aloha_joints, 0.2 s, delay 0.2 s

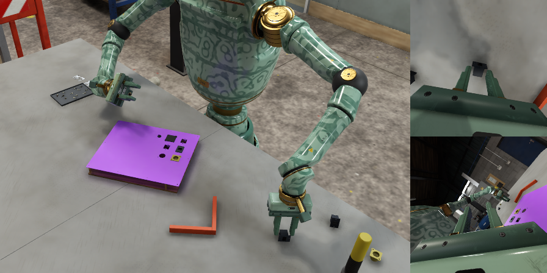R joints 39 42 -64 89 -23 69 -101, 421 -65 177, 0 94 34, 71 24 -66, 34. L joints 72 80 -94 79 105 -65 64, 410 588 28, 7 6 -100, 70 -71 0, 34. Torso joints 302. Base. Camera 1137 946 972, -57 -53 -63, -71 71 4
[1.262, 1.394, -1.647, 1.385, 1.824, -1.137, 1.121, 0.31, 0.686, 0.734, -1.121, 1.555, -0.404, 1.211, -1.763, 0.31, 0.302, 0.000, 0.000, 0.000]

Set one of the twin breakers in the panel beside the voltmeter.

[1.238, 1.377, -1.651, 1.362, 1.817, -1.101, 1.105, 0.31, 0.686, 0.734, -1.121, 1.554, -0.405, 1.212, -1.763, 0.31, 0.302, 0.000, 0.000, 0.000]
